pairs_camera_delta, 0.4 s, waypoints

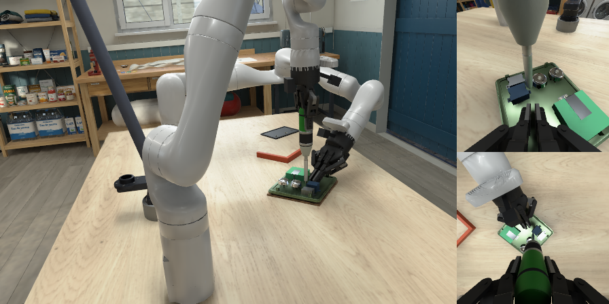R 210 -87 1017, 9 93 35, 16 33 -93, 37. L 264 69 1112, -59 79 -17, -56 -25 79, 6. Camera 1265, -7 -94 -34

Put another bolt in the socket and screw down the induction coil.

R: position x=+1 y=+3 z=-1 grip=-8 | L: position x=+1 y=+2 z=+1 rotation rx=+0.2 ry=+0.0 rz=-0.3 grip=+2
